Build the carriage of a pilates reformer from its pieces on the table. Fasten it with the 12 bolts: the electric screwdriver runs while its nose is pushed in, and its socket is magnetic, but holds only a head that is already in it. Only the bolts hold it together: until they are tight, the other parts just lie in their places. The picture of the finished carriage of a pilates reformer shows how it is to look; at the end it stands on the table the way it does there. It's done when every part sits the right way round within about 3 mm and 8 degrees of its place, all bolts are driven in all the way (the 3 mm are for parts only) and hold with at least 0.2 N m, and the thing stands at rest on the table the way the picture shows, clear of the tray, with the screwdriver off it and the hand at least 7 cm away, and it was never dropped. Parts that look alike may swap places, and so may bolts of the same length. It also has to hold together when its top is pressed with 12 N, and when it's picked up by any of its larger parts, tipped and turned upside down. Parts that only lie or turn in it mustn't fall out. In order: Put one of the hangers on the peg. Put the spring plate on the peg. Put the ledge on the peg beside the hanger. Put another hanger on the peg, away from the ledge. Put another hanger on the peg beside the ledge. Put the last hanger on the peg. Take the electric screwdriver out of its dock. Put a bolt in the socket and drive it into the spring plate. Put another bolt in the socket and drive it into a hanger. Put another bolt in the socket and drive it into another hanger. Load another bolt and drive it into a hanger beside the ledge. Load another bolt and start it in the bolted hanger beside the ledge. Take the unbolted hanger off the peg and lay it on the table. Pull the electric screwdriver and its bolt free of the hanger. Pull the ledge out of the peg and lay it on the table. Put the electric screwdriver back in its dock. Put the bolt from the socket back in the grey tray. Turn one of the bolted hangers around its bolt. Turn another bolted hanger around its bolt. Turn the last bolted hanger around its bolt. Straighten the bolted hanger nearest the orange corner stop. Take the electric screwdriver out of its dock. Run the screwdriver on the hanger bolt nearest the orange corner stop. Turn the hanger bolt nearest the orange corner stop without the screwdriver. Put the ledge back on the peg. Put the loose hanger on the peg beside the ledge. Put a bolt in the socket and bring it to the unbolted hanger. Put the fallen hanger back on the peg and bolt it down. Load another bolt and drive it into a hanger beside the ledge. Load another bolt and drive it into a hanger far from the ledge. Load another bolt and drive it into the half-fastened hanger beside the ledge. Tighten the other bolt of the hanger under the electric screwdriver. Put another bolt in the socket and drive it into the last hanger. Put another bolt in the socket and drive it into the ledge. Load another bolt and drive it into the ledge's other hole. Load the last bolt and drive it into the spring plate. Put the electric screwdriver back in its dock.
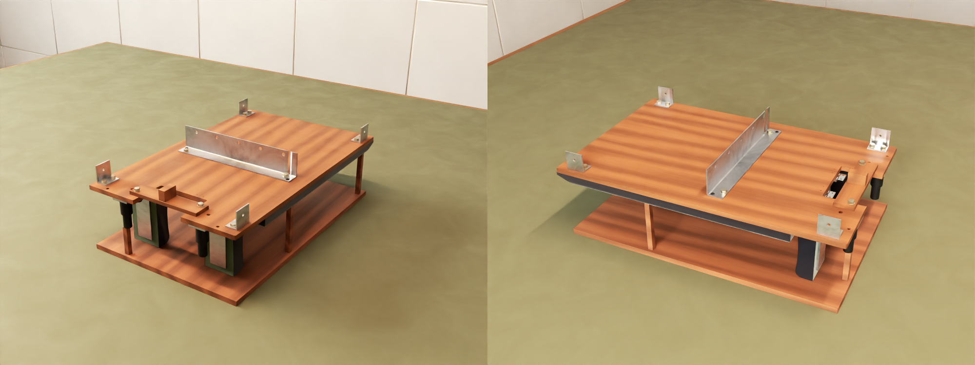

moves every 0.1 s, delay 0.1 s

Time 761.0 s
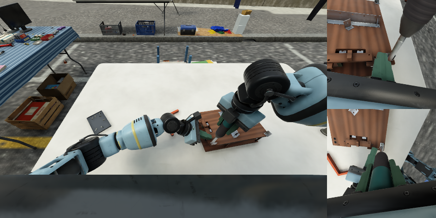C551 R557596308500600500549500413033e627557280 L556627313588547492491500400000e437601287

hold
hold
hold
hold
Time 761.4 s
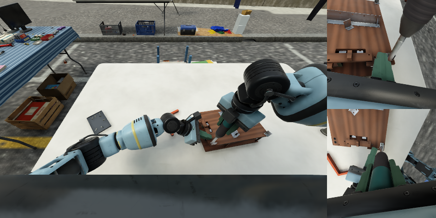C551 R557596308500600500549500413033e627557280 L556627313588547492491500400000e437601287

hold
hold
hold
hold
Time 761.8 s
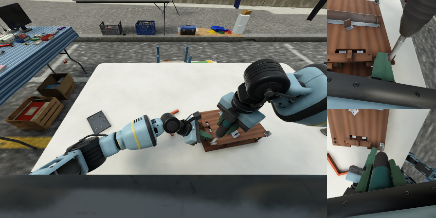C551 R557596308500600500549500413033e627557280 L556627313588547492491500400000e437601287

R499499500
hold
R499498500
R499495501
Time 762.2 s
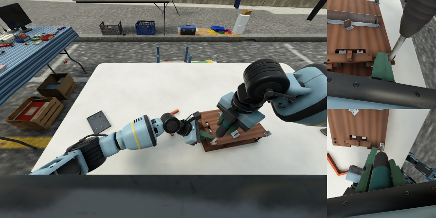C551 R557596308500600500549500413033e627557280 L556628313588547492491500400000e437601287

R499494500
R500495500
hold
hold
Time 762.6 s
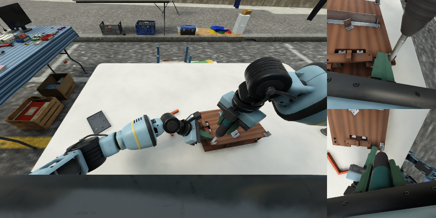C551 R557595308499600499549500413033e627557279 L556627313588547492491500400000e437601287

hold
hold
hold
hold
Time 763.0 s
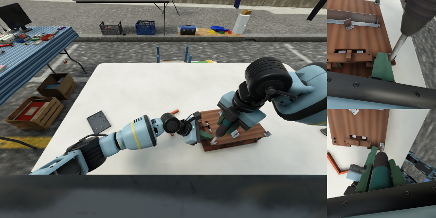C551 R557595308499600499549500413033e627557279 L556627313588547492491500400000e437601287

hold
hold
hold
R500499500
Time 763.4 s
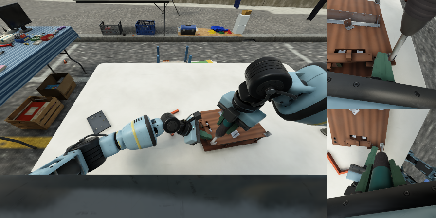C551 R557595308499600500549500413033e627557280 L556627313588547492491500400000e437601287

R500501500
R500501500
R500500500501500500500
hold
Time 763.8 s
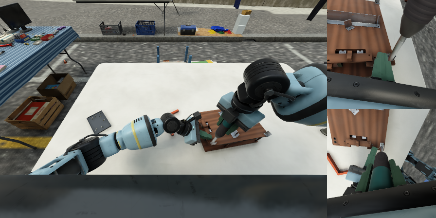C551 R557596308500600500549500413033e627557280 L556628313588547492491500400000e437601287

hold
hold
hold
hold
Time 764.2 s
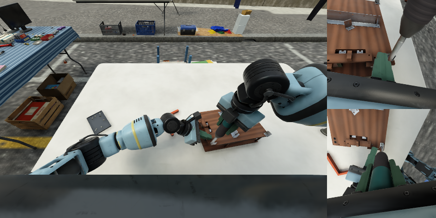C551 R557596308500600500549500413033e627557280 L556628313588547492491500400000e437601287

hold
hold
hold
hold
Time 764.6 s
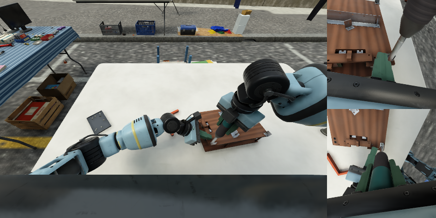C551 R557596308500600500549500413033e627557280 L556628313588547492491500400000e437601287

hold
hold
hold
hold
